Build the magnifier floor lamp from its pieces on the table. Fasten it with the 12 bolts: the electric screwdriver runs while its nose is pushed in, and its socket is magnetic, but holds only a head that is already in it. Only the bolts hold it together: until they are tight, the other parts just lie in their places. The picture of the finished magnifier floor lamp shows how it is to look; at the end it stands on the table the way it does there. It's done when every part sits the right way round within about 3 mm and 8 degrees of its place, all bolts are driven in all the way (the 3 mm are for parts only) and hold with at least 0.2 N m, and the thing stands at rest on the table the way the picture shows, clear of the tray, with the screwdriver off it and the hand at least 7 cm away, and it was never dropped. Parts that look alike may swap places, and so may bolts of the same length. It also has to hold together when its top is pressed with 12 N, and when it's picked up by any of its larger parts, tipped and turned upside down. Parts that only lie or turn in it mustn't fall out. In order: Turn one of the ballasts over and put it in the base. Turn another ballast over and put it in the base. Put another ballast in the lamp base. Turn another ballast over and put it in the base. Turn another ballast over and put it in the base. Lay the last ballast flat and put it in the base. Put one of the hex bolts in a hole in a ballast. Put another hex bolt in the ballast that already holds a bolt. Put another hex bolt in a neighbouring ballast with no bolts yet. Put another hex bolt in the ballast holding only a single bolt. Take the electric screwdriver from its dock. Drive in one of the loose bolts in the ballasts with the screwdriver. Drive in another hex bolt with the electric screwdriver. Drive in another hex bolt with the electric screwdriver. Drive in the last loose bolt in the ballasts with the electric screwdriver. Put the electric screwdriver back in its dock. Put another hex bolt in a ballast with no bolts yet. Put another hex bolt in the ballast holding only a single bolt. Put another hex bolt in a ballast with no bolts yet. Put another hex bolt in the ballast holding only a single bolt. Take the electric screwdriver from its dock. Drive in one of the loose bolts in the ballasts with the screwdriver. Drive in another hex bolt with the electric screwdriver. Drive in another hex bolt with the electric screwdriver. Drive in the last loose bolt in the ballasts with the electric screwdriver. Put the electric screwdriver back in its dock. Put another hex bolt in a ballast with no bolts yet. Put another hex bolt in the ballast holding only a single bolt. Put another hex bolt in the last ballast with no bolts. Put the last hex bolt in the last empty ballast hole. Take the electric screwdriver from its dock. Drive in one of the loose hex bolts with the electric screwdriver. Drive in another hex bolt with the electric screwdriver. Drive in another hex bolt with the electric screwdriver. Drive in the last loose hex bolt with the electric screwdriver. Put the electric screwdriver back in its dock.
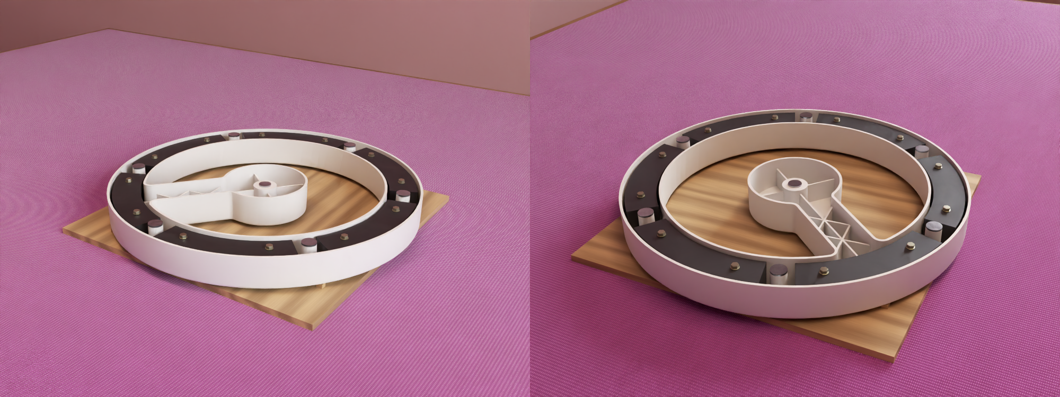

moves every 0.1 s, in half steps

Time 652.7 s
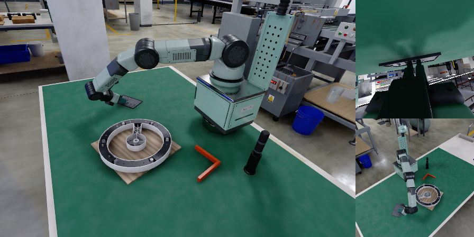C536 R432648497540562568414500550011e474562454

R500502500500500500489
hold
hold
hold
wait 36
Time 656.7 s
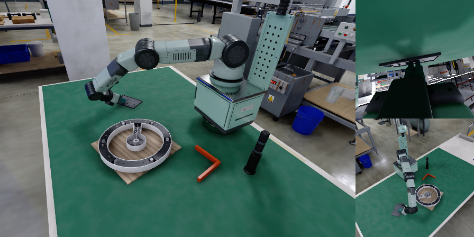C536 R432648497540562568414500551006e474563454

R500498500
R501494498
R501488492497500501500
R506480479494500504500
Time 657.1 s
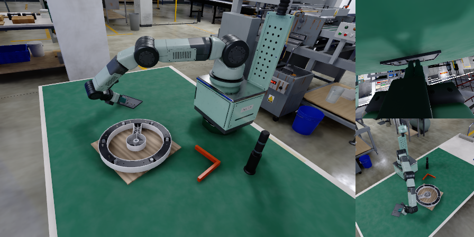C536 R433646496539563567414500550006e474560453

R510476461489500507500
R513472441481500510500
R517474423476502513500
R521476408471502515500
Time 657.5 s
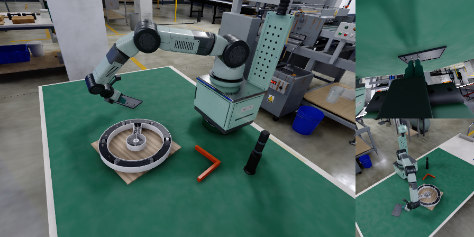C536 R436641482533575557414500551006e475544449

R523478400469500516500
R523480400469500516500
R523482396468502518500
R525484396468502518500
